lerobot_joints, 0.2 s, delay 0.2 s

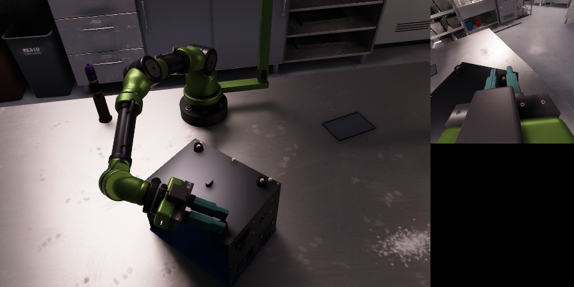R joints 37 64 37 50 15 88 -127, 613 -22 969, 33 89 -30, 94 -35 0, 21. Camera 1039 -63 1587, -72 7 -69, 13 99 -4
{"j1.pos": 36.7, "j2.pos": 63.9, "j3.pos": 37.3, "j4.pos": 49.6, "j5.pos": 15.2, "j6.pos": 88.3, "j7.pos": -126.8, "grip.pos": 22}

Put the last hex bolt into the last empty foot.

{"j1.pos": 37.1, "j2.pos": 63.3, "j3.pos": 37.6, "j4.pos": 51.0, "j5.pos": 15.7, "j6.pos": 87.6, "j7.pos": -127.0, "grip.pos": 18}
